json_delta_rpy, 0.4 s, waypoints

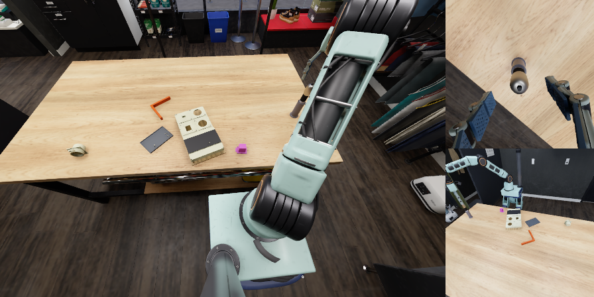R 561 -350 999, 1 1 -100, 53 85 1, 84. Base. Camera -13 129 1426, 50 -5 -87, -9 -100 0

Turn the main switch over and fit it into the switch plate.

{"arm": {"position": {"x": -0.1, "y": 0.3, "z": -0.1}, "rotation": {"roll": 0.2, "pitch": 0.2, "yaw": 0.1}, "grip": 0.58}, "base": {"forward": 0.0, "left": -0.4, "turn_left": 0.0}}
